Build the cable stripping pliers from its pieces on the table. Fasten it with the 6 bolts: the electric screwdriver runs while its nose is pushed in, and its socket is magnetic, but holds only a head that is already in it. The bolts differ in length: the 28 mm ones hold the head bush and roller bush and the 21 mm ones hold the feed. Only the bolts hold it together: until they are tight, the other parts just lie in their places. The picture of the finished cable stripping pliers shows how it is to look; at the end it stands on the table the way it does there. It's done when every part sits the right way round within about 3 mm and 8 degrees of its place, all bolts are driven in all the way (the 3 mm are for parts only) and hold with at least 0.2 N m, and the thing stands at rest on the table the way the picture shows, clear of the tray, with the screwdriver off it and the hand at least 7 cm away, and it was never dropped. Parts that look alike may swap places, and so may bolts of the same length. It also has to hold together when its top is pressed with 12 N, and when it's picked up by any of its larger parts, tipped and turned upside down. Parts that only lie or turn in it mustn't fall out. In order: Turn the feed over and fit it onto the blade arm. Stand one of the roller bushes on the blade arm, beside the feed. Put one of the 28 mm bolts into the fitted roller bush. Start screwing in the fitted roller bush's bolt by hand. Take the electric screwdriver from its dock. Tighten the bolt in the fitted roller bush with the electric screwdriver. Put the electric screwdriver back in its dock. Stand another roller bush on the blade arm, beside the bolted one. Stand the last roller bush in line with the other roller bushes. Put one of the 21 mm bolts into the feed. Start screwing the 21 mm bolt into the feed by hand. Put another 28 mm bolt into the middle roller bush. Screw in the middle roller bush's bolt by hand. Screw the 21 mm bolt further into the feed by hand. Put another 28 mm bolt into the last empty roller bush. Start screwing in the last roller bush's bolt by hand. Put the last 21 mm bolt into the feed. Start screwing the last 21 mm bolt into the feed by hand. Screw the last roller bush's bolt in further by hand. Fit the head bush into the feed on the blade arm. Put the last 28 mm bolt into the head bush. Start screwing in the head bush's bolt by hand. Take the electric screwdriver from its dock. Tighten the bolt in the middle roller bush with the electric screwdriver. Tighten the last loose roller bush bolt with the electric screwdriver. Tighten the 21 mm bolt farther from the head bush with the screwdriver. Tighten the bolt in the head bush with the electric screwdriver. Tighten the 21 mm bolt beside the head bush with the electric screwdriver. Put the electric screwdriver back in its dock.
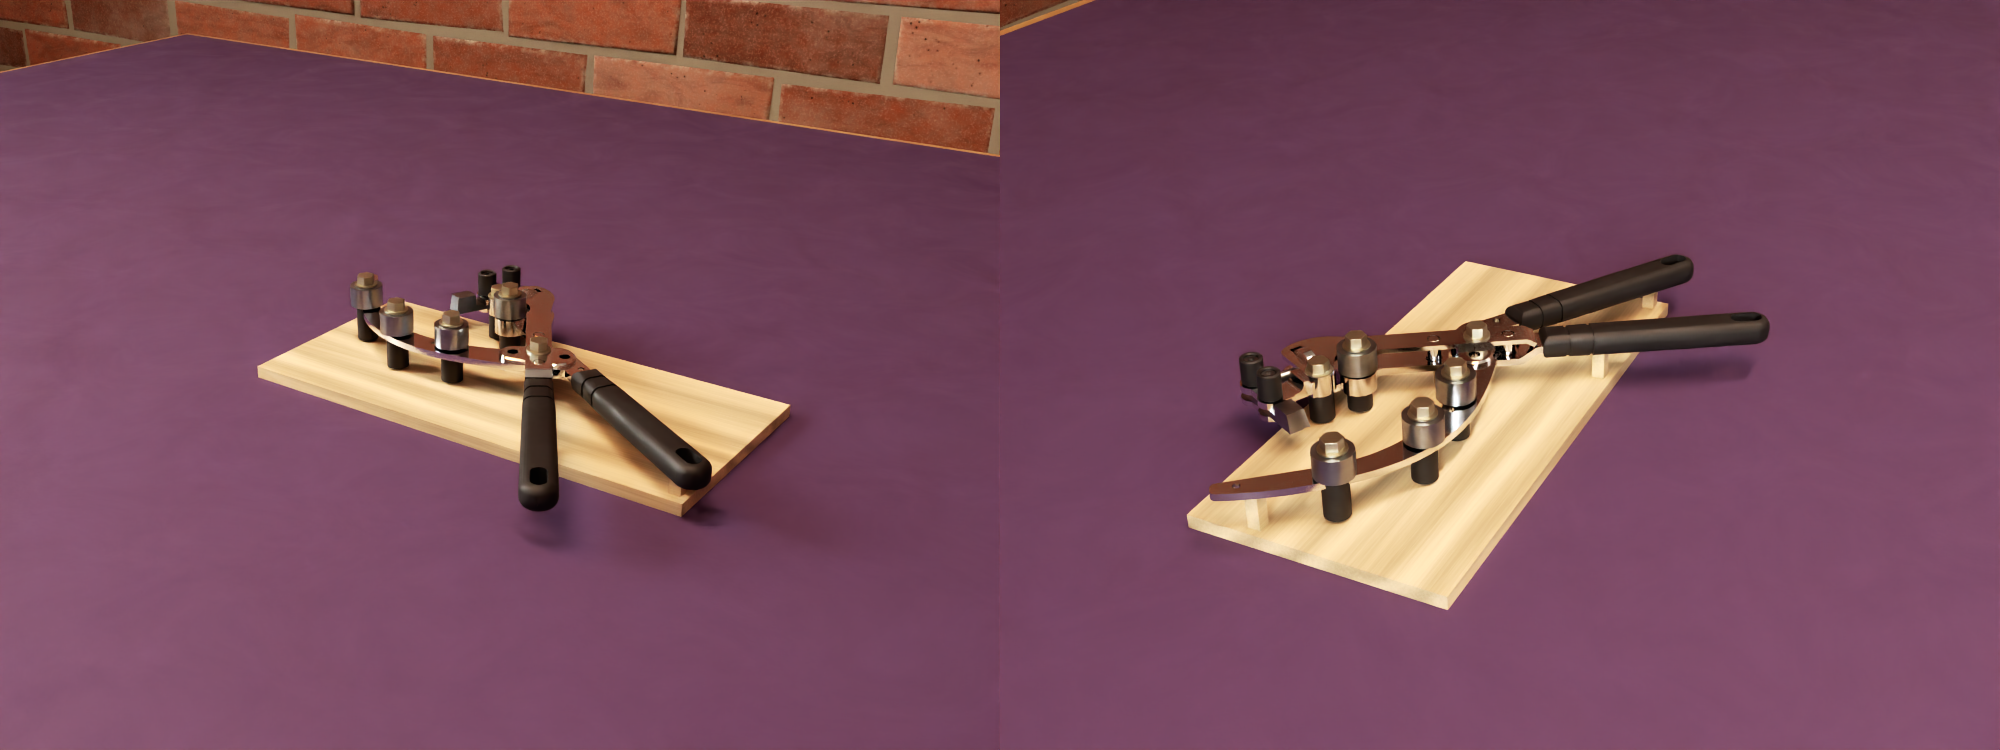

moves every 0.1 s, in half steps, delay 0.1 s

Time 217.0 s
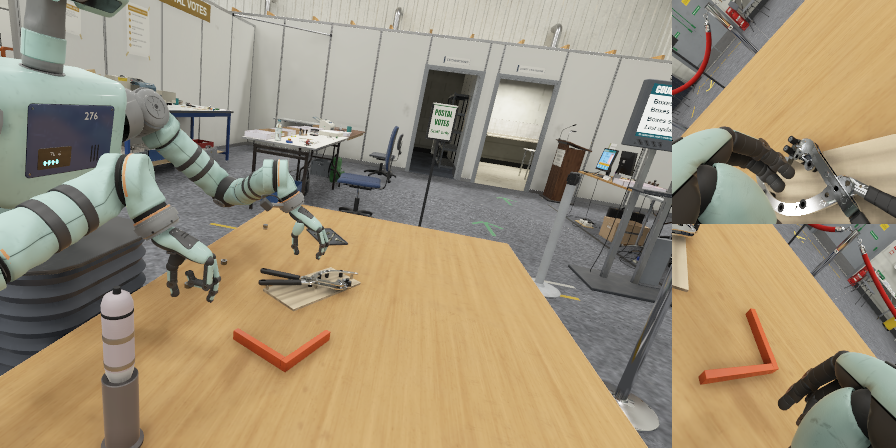C518 R453585388498600501600502495029t513511605i512568606m505536562e397561325 L494594469500600499401500514038t513484605i520432605m506435605e427577527

L468496508499536501500i500505500m500503500
L468496508499534501500
L465496508500534500500t501486497i499509499m499508498
L466496507500536500500t502475491i499514496m499513495
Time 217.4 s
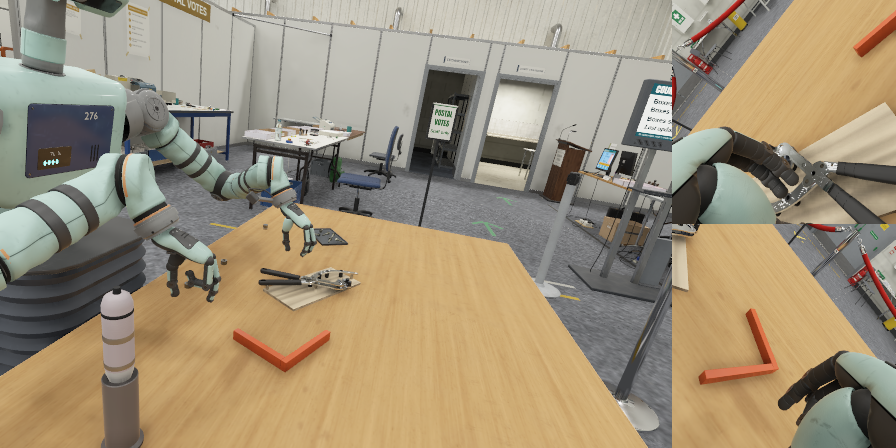C518 R453585388498600501600502495029t513511605i512568606m505536562e397561325 L486594471500600499410500543029t513482605i520440606m506440605e421575538

L466496507499536501500t500501500i500499500m500499500
L465496508499536501500t499510502
L465496508501536501500i501492502
L466496507501534501500
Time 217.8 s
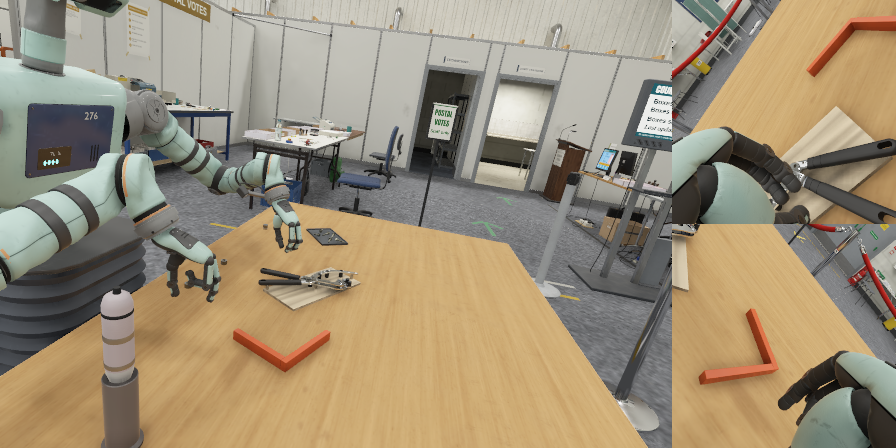C518 R453585388498600501600502495029t513511605i512568606m505536562e397561325 L479594473500600499425500566022t513477604i520442605m505442605e417572544

L465496506499534501500
L465496506499536501500e485494516
L466496507500536500500
L468496508500536500500
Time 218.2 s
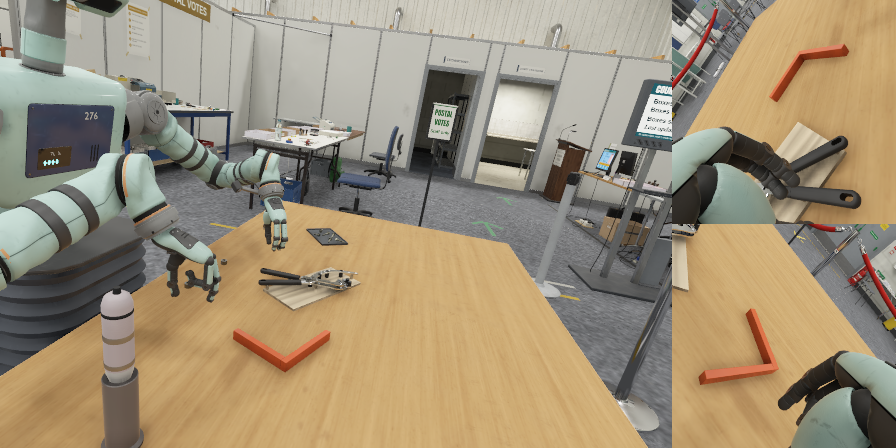C518 R453585388498600501600502495029t513511605i512568606m505536562e397561325 L471593474499600500446500584028t512481604i520441605m505440605e414570549

L466498507501536501500
L466498507501536501500
L466498507499534501500e493496507
L466498507499534501500
